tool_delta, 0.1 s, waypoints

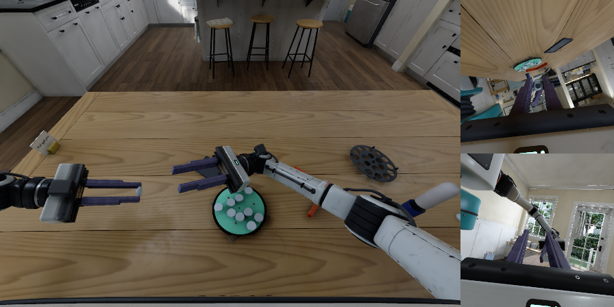R -116 352 219, -82 -35 -45, -45 -11 89, 40. L -249 421 220, 92 34 18, -11 -22 97, 26. Base. Head 0 50. Camera 547, 0 77 64, 100 0 0

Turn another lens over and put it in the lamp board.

R500500500501499500500 L485494510500487464498 B500500499
